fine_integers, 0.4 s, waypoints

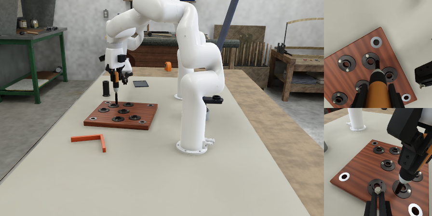R 407 -181 143, -27 80 -53, 94 33 2, 3. L 440 -93 185, 0 -1 -100, -56 -83 1, 31. Camera 164 1414 565, 2 -94 -34, -100 -3 2
40662,-18078,14323,-12759,-18236,-7329,300,44005,-9308,18459,29900,-9172,59,3091

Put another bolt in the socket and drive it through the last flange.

40718,-16455,15224,-13142,-17456,-7450,0,43886,-9170,17764,29892,-9269,47,1963
